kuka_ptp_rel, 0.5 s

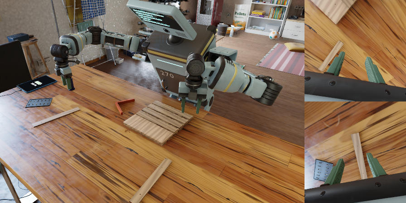R joints 145 65 -116 85 -79 88 -150, 529 -477 182, 0 0 -100, 21 98 0, 55. L joints 127 58 -72 117 -76 109 91, 432 280 268, -1 0 -100, -49 87 0, 50. Torso joints 366. Base. Camera 1188 642 818, -68 -51 -53, -60 80 1

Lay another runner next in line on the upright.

R: PTP_REL {A1 -2.54, A2 -1.40, A3 -0.04, A4 -2.40, A5 -0.07, A6 -2.18, A7 -1.08}
L: PTP_REL {A1 -0.02, A2 -0.04, A3 -0.01, A4 -0.08, A5 -0.03, A6 0.01, A7 -0.04}
